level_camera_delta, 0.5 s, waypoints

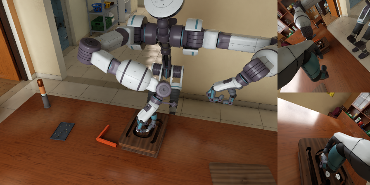R 27 858 897, 0 100 0, -87 0 -49, 2, tips 24 41 133, 27 72 136, 9 55 81. L 401 698 921, 0 100 0, 96 0 -29, 16, tips 24 -33 133, 26 -84 135, 9 -55 93. Base. Camera 971, -1 56 83, 100 2 0

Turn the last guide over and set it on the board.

R499512500500500500498t500504498i500497498m500499501 L500500500500500500501t500500500i500500500m500500500 B500500500
